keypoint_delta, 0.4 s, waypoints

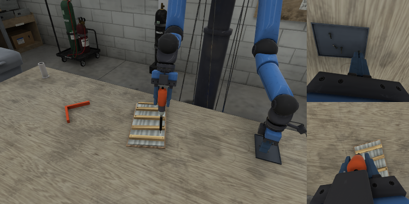R 36 451 634, -9 93 -35, -99 -3 17, 39. L 458 623 550, 1 100 0, -45 1 -89, 2. Base. Camera 665, 0 58 82, 100 -1 0

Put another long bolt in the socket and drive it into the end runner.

R507506497466499506539502493 L500500501502500503498500495 B500500500
